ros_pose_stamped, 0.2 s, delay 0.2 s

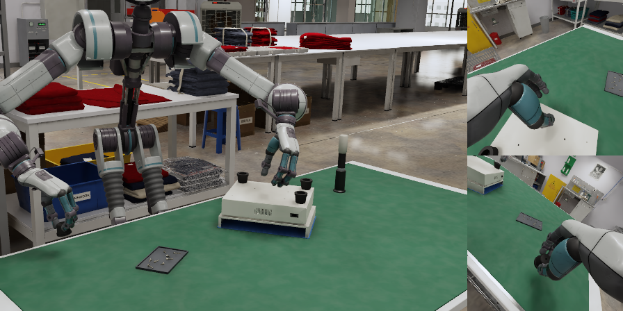R 736 -473 94, 9 15 -98, 84 53 16, 24, tips 21 33 153, 34 77 155, 8 79 154. L 847 151 189, -12 -36 -93, -99 -2 14, 56, tips 21 -20 153, 34 -96 155, 9 -96 155. Base. Camera 2297 -789 715, -84 47 -26, 48 88 3
right_pose: {position: {x: 0.7356, y: -0.4727, z: 0.0938}, orientation: {x: 0.478, y: 0.874, z: 0.089, w: 0.001}}
right_gripper: {position: 0.0243}
right_thumb: {thumb_x: 0.0213, thumb_y: 0.0333, thumb_z: 0.1533}
right_index: {index_x: 0.0337, index_y: 0.0775, index_z: 0.1545}
right_middle: {middle_x: 0.0084, middle_y: 0.0786, middle_z: 0.1540}
left_pose: {position: {x: 0.8474, y: 0.1506, z: 0.1885}, orientation: {x: 0.709, y: -0.679, z: 0.080, w: 0.175}}
left_gripper: {position: 0.0556}
left_thumb: {thumb_x: 0.0214, thumb_y: -0.0201, thumb_z: 0.1530}
left_index: {index_x: 0.0339, index_y: -0.0959, index_z: 0.1546}
left_middle: {middle_x: 0.0090, middle_y: -0.0964, middle_z: 0.1548}
base: {forward: 0.0000, left: 0.0000, turn_left: 0.000}

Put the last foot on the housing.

right_pose: {position: {x: 0.7273, y: -0.4088, z: 0.1183}, orientation: {x: 0.429, y: 0.869, z: 0.244, w: 0.001}}
right_gripper: {position: 0.0094}
right_thumb: {thumb_x: 0.0223, thumb_y: 0.0469, thumb_z: 0.1494}
right_index: {index_x: 0.0326, index_y: 0.0703, index_z: 0.1526}
right_middle: {middle_x: 0.0082, middle_y: 0.0722, middle_z: 0.1514}
left_pose: {position: {x: 0.8129, y: 0.0830, z: 0.1944}, orientation: {x: 0.692, y: -0.633, z: 0.142, w: 0.316}}
left_gripper: {position: 0.0560}
left_index: {index_x: 0.0339, index_y: -0.0959, index_z: 0.1545}
left_middle: {middle_x: 0.0090, middle_y: -0.0965, middle_z: 0.1548}
base: {forward: 0.0000, left: -0.0001, turn_left: 0.000}
